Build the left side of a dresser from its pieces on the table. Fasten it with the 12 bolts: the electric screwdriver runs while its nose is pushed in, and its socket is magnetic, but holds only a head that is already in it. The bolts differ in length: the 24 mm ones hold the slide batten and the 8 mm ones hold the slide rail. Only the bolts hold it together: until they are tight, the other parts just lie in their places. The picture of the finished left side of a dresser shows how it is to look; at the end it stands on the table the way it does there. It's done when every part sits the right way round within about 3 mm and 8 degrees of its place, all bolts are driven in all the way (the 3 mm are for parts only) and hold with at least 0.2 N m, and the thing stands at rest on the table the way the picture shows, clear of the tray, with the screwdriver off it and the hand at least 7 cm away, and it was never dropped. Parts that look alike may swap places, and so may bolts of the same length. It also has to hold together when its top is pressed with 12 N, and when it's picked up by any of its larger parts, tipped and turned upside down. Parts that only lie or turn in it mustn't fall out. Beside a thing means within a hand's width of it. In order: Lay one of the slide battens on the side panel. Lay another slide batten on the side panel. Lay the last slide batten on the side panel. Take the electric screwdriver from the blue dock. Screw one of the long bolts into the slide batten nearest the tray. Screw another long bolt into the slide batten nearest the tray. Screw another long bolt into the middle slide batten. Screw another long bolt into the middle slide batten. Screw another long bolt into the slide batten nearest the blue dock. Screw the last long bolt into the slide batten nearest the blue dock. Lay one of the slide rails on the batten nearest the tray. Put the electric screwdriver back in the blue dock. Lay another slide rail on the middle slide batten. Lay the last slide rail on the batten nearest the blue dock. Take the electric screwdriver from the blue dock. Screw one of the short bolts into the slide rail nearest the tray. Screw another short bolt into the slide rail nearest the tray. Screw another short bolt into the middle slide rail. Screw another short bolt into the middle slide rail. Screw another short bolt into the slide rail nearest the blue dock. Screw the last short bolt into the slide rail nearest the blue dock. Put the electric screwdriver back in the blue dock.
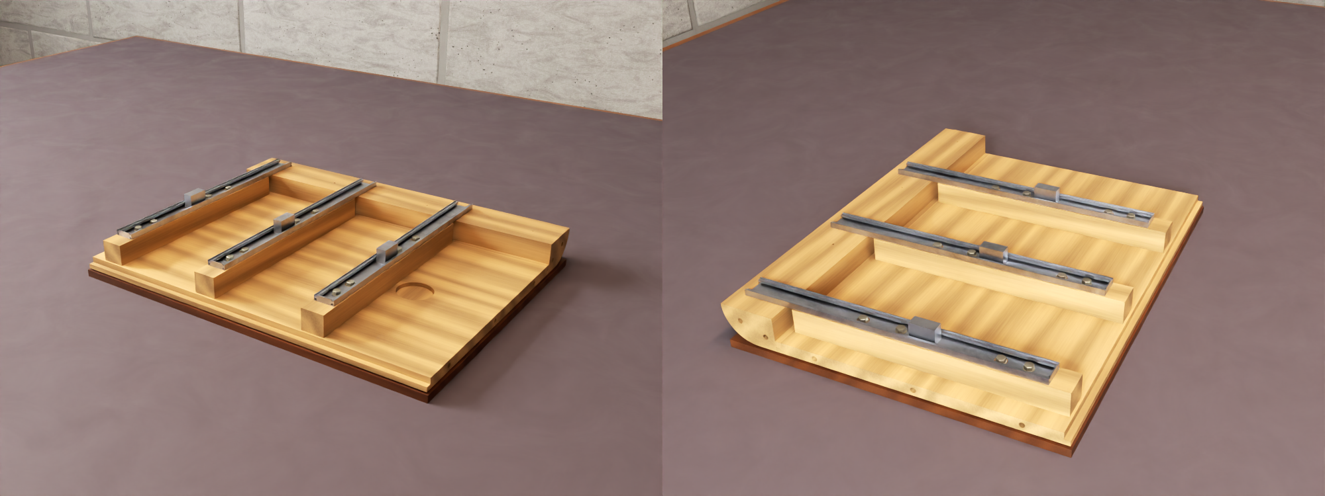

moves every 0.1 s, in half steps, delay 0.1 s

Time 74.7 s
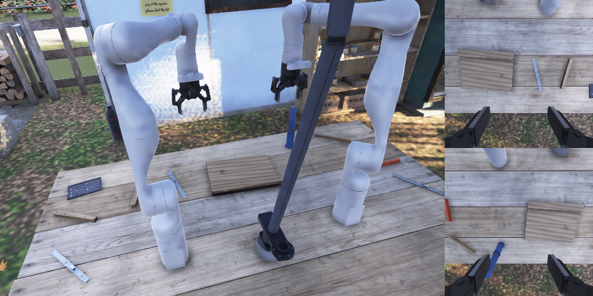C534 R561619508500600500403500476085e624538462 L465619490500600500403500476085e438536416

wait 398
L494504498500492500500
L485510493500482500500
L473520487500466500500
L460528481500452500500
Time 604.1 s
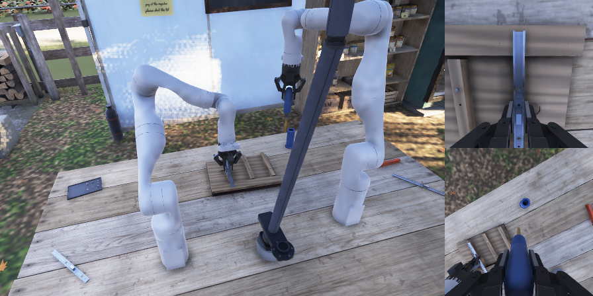C534 R570627538500600500597500476032e604539469 L496697497500600500401500483016e428583479

R548500582
R539514569
R524534543
R510544520
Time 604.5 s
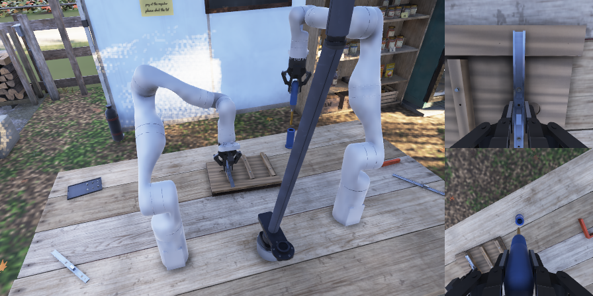C534 R579629554500600500597500476032e605545481 L496697497500600500401500483016e428583479

R504542508
R501526503
R498510499
hold
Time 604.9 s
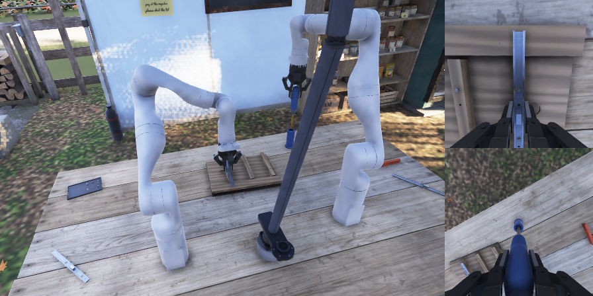C534 R580637555500600500597500476032e605545482 L496697497500600500401500483016e428583479

hold
hold
hold
hold
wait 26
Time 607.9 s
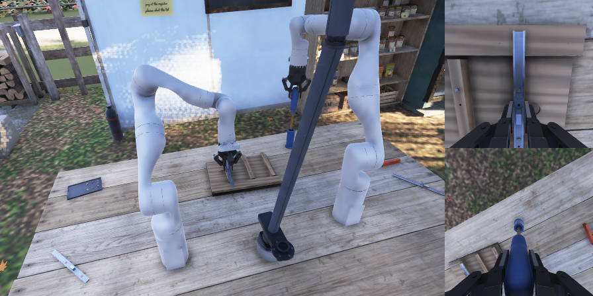C534 R580637555500600500597500476032e605545482 L496697497500600500401500483016e428583479

hold
hold
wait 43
L501502498500500500523
R501508498
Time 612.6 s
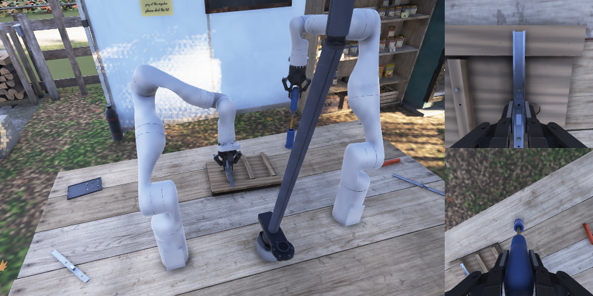C534 R580637555500600500597500476032e605545482 L496697497500600500401500483016e428583479

R501520498
R502536501 L499500502
R501550503
R502560501
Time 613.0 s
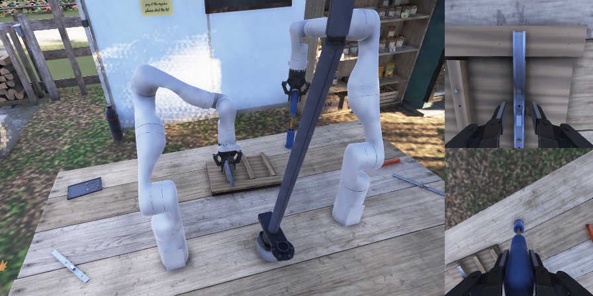C534 R580644555500600500597500476032e605546483 L497698497500600500401500483039e428583480

R503562499
R501556498 L500490500
R501550498 L497476501
R498538499 L497454501500498500500e488480484
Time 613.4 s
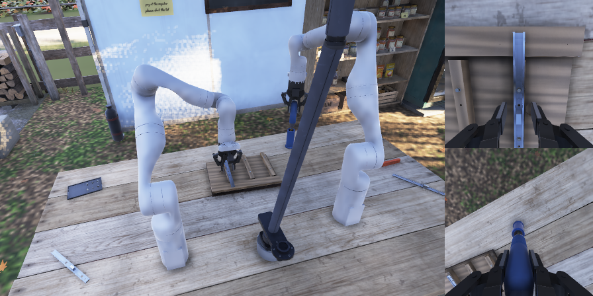C534 R580658555500600500597500476032e605548486 L496694497500600500402500483039e428581479

R498526499 L494438498500494500500
R498516499 L476432488500482500500
R500512500 L449438476500466500500
R500510500e506504506 L425458466500450500500
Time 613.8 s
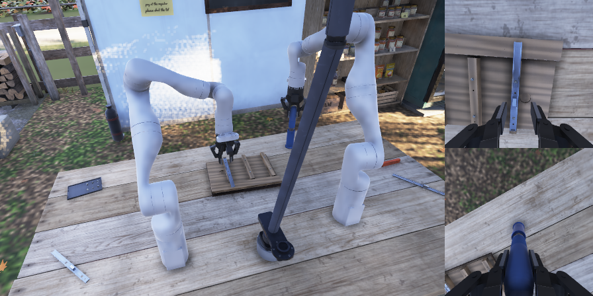C534 R580662555500600501597500476032e604549488 L491682495500600500405500469039e422572470

L418476462498442499500
L411490457498438499500
L411494457498438499500e449456421
L409496455498436499500
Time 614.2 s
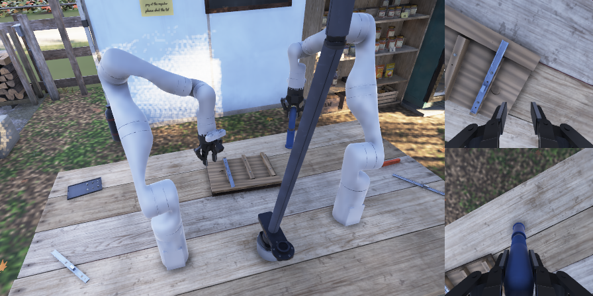C534 R580662555500600501597500476032e605549488 L472678486500600500428500431039e411560453

L409496455498436499504
L410494453500438500500
L409494450500438500500
L412496447498436499500e481466406
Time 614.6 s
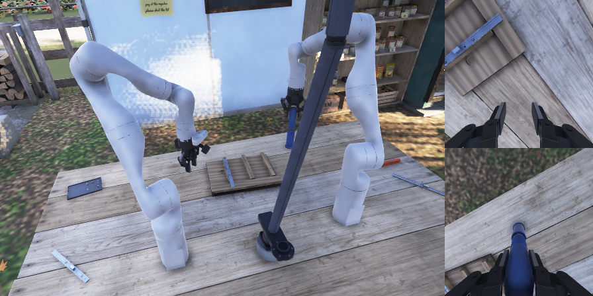C534 R580662555500600501597500476032e605549488 L453677476500600501468501405043e405550432

L414498446498436499500
L417500444498438499500
L415500444498438499500
L416500442500438500500
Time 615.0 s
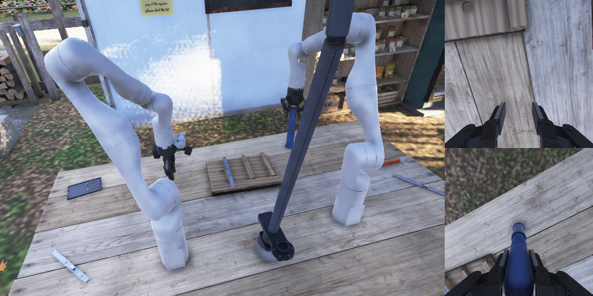C534 R580662555500600501597500476032e605549488 L434677464501600500516500401043e405544413

L416502440499436502500
L421502439499436502500
L425500439500438500500
L426502435498438499500
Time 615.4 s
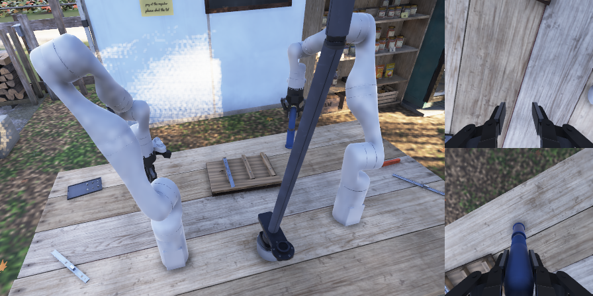C534 R580662555500600501597500476032e605549488 L417677450500600500560500420043e411539397

L426506435500436500500
L427506433499436502500e517494459
L427504433499438502500
L427504431498438499500
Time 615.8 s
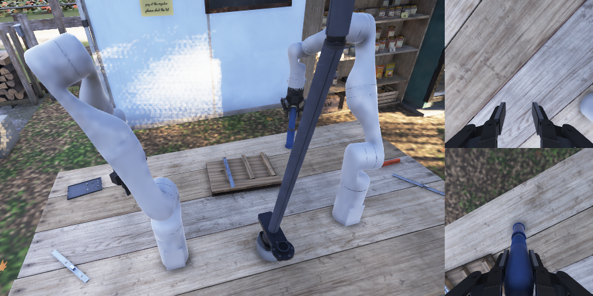C534 R580662555500600501597500476032e605549488 L401678436500600500590500457043e415538387

L430506428500438500500
L432508428499436502500
L432510428499436502500
L432510428497438501500
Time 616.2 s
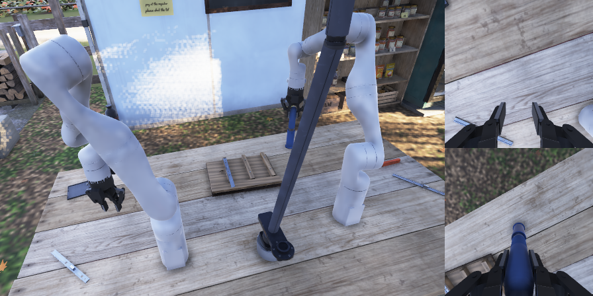C534 R580662555500600501597500476032e605549488 L386680420501600501600499503043e416538382

L434512425497438501500
L434512423499438502500
L439512420499438502500
L441512421499438502500
